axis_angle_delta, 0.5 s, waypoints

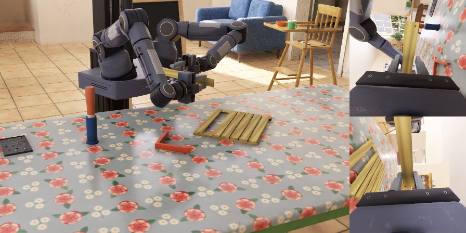R 565 -182 980, 0 100 0, -1 0 100, 31. L 401 -159 980, 0 -100 0, 1 0 -100, 42. Base. Camera 1514 -1470 1446, -60 72 -36, 76 65 2

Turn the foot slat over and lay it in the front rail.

right position: 0.0 0.0 0.0; rotation: 0.24 0.97 0.05 0.1; gripper: 2.1
left position: 0.0 -0.1 0.0; gripper: 2.1
